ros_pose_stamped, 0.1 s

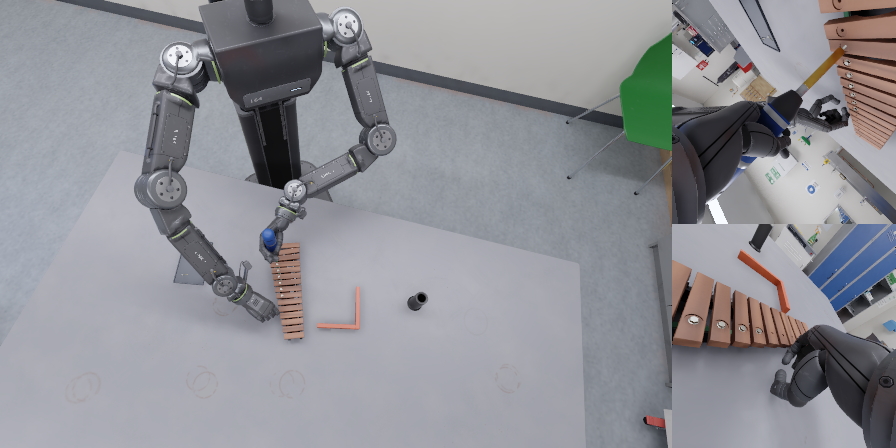R 615 -230 12, 11 8 -99, 79 60 14, 3, tips 15 28 90, 15 51 92, 6 37 62, -8 34 55, -18 33 50. L 513 -159 158, 98 -17 -13, 19 96 22, 0, tips 14 -48 101, 18 -60 104, 4 -34 103, -10 -49 102, -22 -48 90. Base. Camera 851 -162 1137, -35 19 -92, 38 92 5
right_pose: {position: {x: 0.6152, y: -0.2304, z: 0.0118}, orientation: {x: 0.443, y: 0.894, z: 0.063, w: 0.032}}
right_gripper: {position: 0.0030}
right_thumb: {thumb_x: 0.0149, thumb_y: 0.0280, thumb_z: 0.0902}
right_index: {index_x: 0.0150, index_y: 0.0507, index_z: 0.0915}
right_middle: {middle_x: 0.0056, middle_y: 0.0365, middle_z: 0.0619}
right_ring: {ring_x: -0.0082, ring_y: 0.0342, ring_z: 0.0555}
right_little: {little_x: -0.0176, little_y: 0.0331, little_z: 0.0501}
left_pose: {position: {x: 0.5132, y: -0.1589, z: 0.1577}, orientation: {x: 0.148, y: 0.737, z: 0.019, w: 0.659}}
left_gripper: {position: 0.0000}
left_thumb: {thumb_x: 0.0142, thumb_y: -0.0476, thumb_z: 0.1008}
left_index: {index_x: 0.0185, index_y: -0.0595, index_z: 0.1036}
left_middle: {middle_x: 0.0042, middle_y: -0.0335, middle_z: 0.1026}
left_ring: {ring_x: -0.0103, ring_y: -0.0490, ring_z: 0.1024}
left_little: {little_x: -0.0220, little_y: -0.0476, little_z: 0.0903}
base: {forward: 0.0000, left: 0.0000, turn_left: 0.000}

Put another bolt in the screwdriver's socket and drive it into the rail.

right_pose: {position: {x: 0.6151, y: -0.2304, z: 0.0117}, orientation: {x: 0.443, y: 0.894, z: 0.062, w: 0.031}}
right_thumb: {thumb_x: 0.0150, thumb_y: 0.0283, thumb_z: 0.0902}
right_index: {index_x: 0.0150, index_y: 0.0506, index_z: 0.0914}
right_middle: {middle_x: 0.0056, middle_y: 0.0366, middle_z: 0.0616}
right_ring: {ring_x: -0.0082, ring_y: 0.0342, ring_z: 0.0556}
right_little: {little_x: -0.0175, little_y: 0.0333, little_z: 0.0496}
left_pose: {position: {x: 0.5127, y: -0.1586, z: 0.1561}, orientation: {x: 0.148, y: 0.739, z: 0.019, w: 0.657}}
left_thumb: {thumb_x: 0.0128, thumb_y: -0.0600, thumb_z: 0.0946}
left_index: {index_x: 0.0189, index_y: -0.0563, index_z: 0.1037}
left_middle: {middle_x: 0.0042, middle_y: -0.0289, middle_z: 0.1000}
left_little: {little_x: -0.0230, little_y: -0.0476, little_z: 0.0903}
base: {forward: 0.0000, left: -0.0001, turn_left: 0.000}
